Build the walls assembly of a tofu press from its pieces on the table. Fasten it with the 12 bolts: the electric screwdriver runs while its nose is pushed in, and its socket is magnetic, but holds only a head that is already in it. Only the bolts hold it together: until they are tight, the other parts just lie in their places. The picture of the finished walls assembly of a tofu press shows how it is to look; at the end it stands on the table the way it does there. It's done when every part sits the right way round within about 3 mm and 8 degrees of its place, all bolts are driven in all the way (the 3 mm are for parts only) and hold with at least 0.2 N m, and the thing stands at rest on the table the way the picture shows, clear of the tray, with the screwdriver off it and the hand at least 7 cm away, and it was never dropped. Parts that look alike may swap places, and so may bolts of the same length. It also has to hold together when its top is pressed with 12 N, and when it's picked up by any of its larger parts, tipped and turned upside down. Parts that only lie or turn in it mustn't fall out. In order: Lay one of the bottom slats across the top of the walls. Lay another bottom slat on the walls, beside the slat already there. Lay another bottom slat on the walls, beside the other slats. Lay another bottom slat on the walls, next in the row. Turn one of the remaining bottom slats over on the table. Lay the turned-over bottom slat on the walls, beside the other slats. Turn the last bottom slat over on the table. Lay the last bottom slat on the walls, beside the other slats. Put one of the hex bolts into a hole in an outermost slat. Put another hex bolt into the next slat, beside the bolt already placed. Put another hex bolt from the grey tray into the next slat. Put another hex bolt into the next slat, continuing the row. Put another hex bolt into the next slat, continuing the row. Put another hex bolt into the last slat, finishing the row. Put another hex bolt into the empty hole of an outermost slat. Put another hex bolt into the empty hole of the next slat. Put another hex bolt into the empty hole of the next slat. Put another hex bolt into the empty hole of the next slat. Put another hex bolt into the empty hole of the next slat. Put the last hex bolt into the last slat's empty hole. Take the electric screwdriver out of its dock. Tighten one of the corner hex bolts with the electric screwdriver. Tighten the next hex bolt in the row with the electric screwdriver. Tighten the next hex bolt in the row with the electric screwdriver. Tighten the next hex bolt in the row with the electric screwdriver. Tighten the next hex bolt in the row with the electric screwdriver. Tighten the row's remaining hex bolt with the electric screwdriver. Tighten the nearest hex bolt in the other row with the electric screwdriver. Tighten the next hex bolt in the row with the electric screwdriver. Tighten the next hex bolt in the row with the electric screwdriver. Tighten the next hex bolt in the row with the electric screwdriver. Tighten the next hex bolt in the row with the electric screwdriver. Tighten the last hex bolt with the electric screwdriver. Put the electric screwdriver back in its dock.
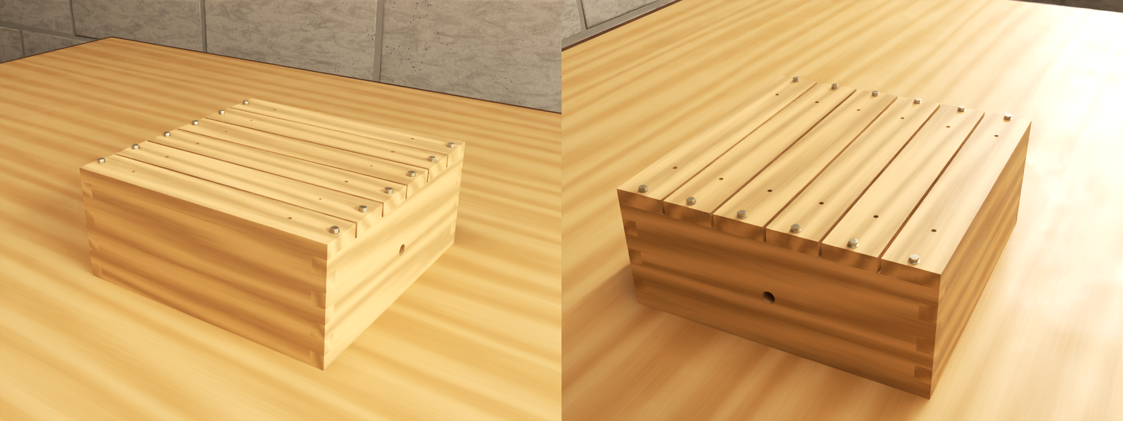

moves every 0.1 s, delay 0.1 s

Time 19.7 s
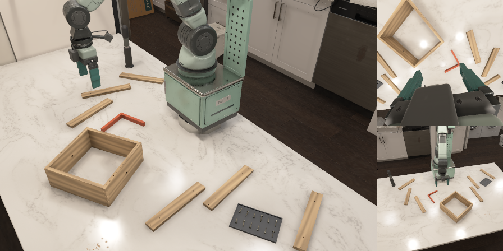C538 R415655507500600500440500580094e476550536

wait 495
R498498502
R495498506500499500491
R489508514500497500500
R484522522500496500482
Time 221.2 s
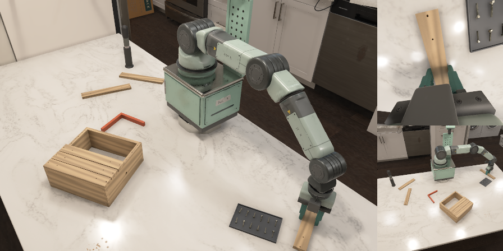C538 R595727413500600500413500549037e560629475

R500499500500500500490
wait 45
R499498499
R498491499
R494483497500502499500
R485477495500504499500
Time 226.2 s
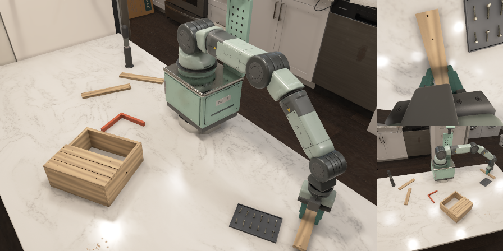C538 R594725412500600500413500549037e560627475

R475473493500505500500
R467468492500506500500
R461466490500507500500
R458469489500508499500
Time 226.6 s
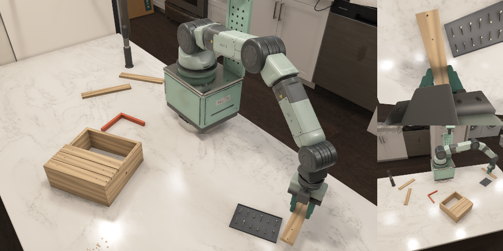C538 R582713409501600499418501557037e554614474

R455474489500509499500
R454481490499509500500e480478499
R454487491499509500500
R450489491499510500500
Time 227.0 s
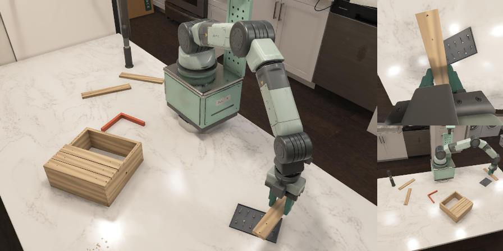C538 R563703405502600498425503567037e545602473

R449490492500510499500
R448491494499510499500
R447491496499510500500
R447491499499510500500
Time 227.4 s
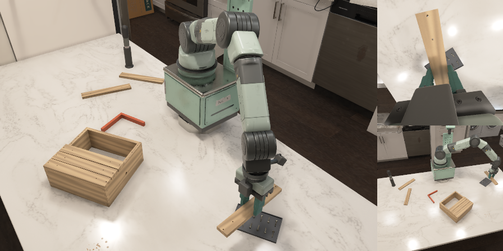C538 R538698403503600496438505578037e531594472

R446492502499511499500
R447494505499511499500
R449496506499510500500
R447496509499510500500
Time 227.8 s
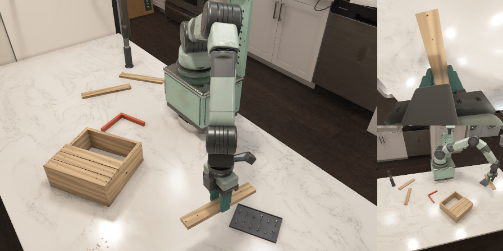C538 R519696404503600494449506586037e522589472

R447497511499511500500
R449498513500511499500
R451500516500511499500
R450501519499511500500
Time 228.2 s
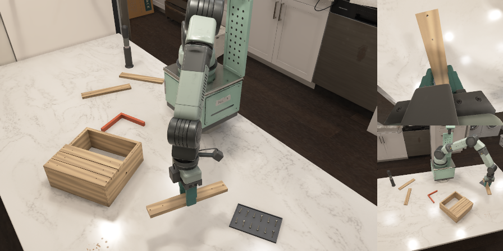C538 R494695411503600493466508594037e508584475

R449502521499511500500
R450501523499511500500
R452500524499511500500
R454500524499511500500
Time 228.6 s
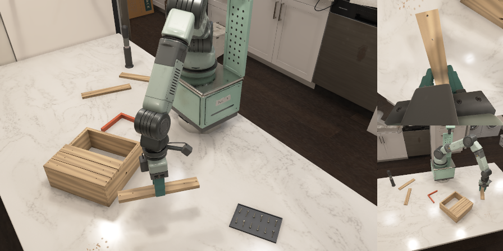C538 R472696421502600491481510598037e497580478

R454500525499512500500
R455500528499512500500
R455499532499512500500
R458500534498512500500
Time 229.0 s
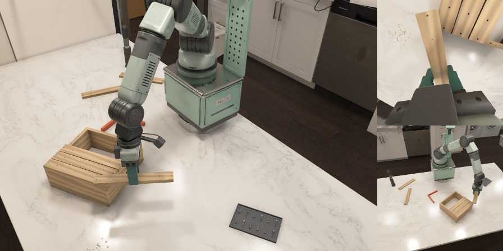C538 R453696433500599489499511599037e486577484

R459501536498512500500
R462501537499512500500
R461501539499512500500
R463502540499512500500
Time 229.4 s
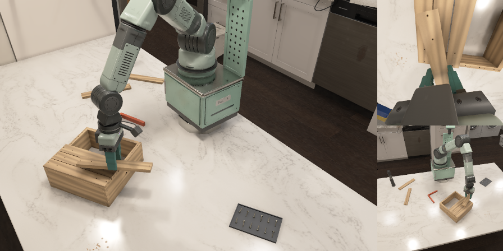C538 R439696447498599486514514598037e478575489

R464502542499512501500e479496517
R469502541499512501500
R475504538499511500500
R481507531499510500500
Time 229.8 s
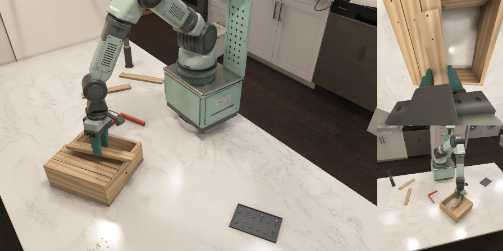C538 R425697464495599485531516594037e468573497

R489510521500507500500
R495512511
R498510505
hold
